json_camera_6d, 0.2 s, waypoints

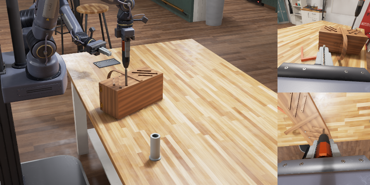R -57 -176 1739, 1 90 43, 34 40 -85, 32. L -163 -211 2128, 75 43 -50, -65 34 -68, 2. Base. Camera 1673, -1 -90 -44
{"right": {"position": [-0.057, -0.176, 1.739], "rotation": [0.942, -0.150, 0.302, 0.337, 0.405, -0.850], "gripper": 0.032}, "left": {"position": [-0.163, -0.211, 2.128], "rotation": [0.124, -0.838, -0.531, -0.646, 0.338, -0.684], "gripper": 0.002}, "base": [0.000, 0.000, 0.000]}

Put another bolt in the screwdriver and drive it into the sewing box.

{"right": {"position": [-0.057, -0.173, 1.741], "rotation": [0.943, -0.151, 0.297, 0.333, 0.409, -0.850], "gripper": 0.001}, "left": {"position": [-0.163, -0.211, 2.128], "rotation": [0.124, -0.838, -0.531, -0.646, 0.338, -0.684], "gripper": 0.000}, "base": [0.000, 0.000, 0.000]}
